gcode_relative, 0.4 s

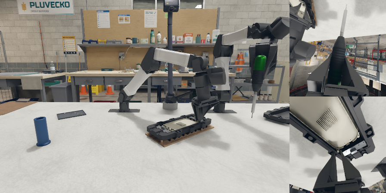R 336 82 56, -4 25 -97, -99 -14 0, 17. L 405 275 254, 60 -56 -57, 68 73 0, 35. Camera 1019 -143 312, -97 -3 -22, -3 100 0

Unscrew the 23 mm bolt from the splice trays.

T1 G91 G1 X-2.2 Y-2.5 Z-1.7 A-0.5 B0.0 C-37.6 S16.8
T2 G91 G1 X0.0 Y0.0 Z0.0 A0.0 B-0.1 C0.1 S24.9
